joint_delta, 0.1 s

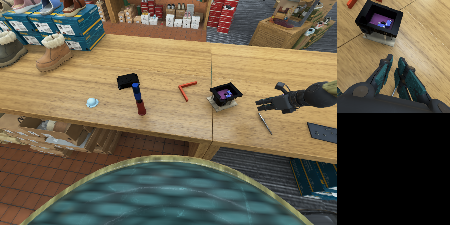R joints 162 42 -20 131 -17 1 -48, 584 -433 118, 49 24 -84, 42 -91 -1, 16. Torso joints 574. Base. Camera 123 3 653, 59 3 -81, 6 -100 0

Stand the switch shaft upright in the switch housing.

R506516455505513564516500 B500500500
